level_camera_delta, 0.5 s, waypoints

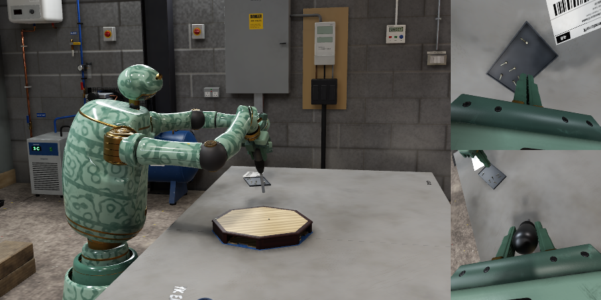R 117 411 1972, 24 79 56, 90 4 -43, 36. L 147 553 2371, 1 100 -1, 79 0 62, 2. Base. Camera 1373, 0 19 98, 100 2 0

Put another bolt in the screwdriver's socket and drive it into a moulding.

R492525638529493489490 L500501501499502499499 B500500500
